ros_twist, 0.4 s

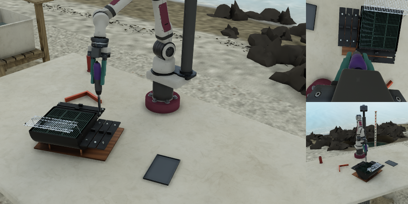R 360 -53 242, 25 11 -96, 43 -90 1, 29. Camera 1178 902 839, -68 -55 -49, -64 77 1

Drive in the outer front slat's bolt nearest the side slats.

twist: {linear: {x: 0.001, y: 0.000, z: -0.007}, angular: {x: 0.00, y: 0.00, z: 0.00}}
gripper: {position: 0.000}
